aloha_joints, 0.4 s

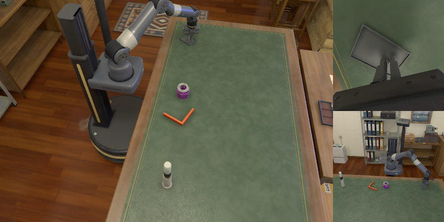R joints -50 63 53 0 64 126, 444 459 15, 0 0 -100, 97 24 0, 10. Torso joints 430. Base. Camera 552 -1080 1205, -11 58 -80, 98 19 0
[-0.873, 1.103, 0.931, -0.005, 1.112, 2.202, 0.09, 0.430, 0.000, 0.000, 0.000]

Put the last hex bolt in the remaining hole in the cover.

[-0.859, 1.089, 0.959, -0.005, 1.097, 2.188, 0.09, 0.430, 0.000, 0.000, 0.000]
